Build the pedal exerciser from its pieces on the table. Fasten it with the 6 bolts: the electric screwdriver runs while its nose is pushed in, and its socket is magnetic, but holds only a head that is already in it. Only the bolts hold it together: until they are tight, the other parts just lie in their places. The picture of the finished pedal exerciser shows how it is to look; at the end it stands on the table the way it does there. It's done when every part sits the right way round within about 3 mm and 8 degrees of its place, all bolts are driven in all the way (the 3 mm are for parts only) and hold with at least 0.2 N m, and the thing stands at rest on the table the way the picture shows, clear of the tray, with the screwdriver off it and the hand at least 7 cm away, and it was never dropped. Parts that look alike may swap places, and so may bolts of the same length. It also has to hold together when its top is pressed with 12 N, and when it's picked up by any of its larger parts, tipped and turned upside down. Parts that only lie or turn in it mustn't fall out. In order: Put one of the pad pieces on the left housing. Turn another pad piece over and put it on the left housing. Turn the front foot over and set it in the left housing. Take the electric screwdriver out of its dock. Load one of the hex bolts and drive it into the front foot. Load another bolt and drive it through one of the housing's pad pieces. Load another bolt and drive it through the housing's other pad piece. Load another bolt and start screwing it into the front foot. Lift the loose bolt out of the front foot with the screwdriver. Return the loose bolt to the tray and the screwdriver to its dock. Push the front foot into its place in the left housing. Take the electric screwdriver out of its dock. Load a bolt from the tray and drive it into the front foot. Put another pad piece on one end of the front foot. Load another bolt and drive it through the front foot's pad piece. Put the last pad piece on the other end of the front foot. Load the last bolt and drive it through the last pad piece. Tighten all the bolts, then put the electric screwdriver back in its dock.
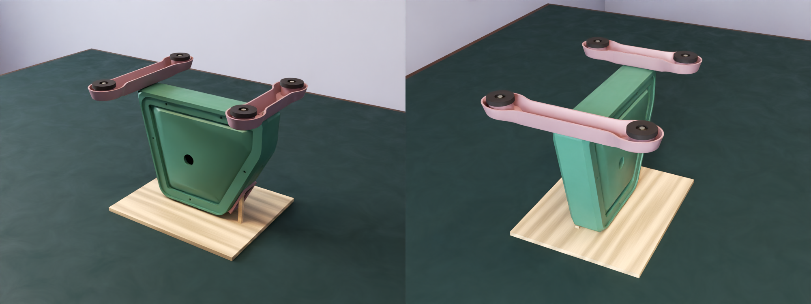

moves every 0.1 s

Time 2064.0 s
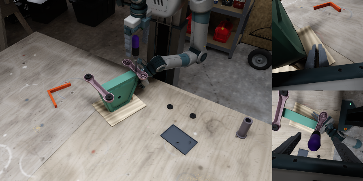C544 R503660486497600508559495581112e435579526 L477738494421556475471501596008e594721562

hold
hold
hold
hold
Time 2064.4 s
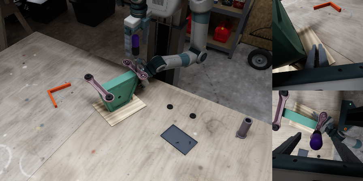C544 R503660486497600508559495581112e435579526 L477738494421556475471501596008e594721562

hold
hold
hold
hold
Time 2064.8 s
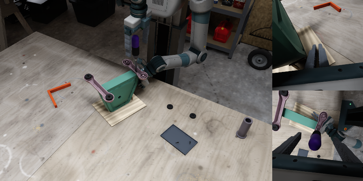C544 R503660486497600508559495581112e435579526 L477738494421556475471501596008e594721562

hold
hold
hold
hold
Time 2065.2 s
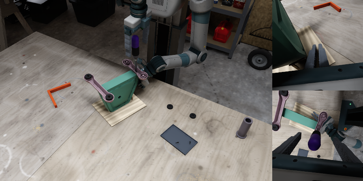C544 R503660486497600508559495581112e435579526 L477738494421556475471501596008e594721562

hold
hold
hold
hold
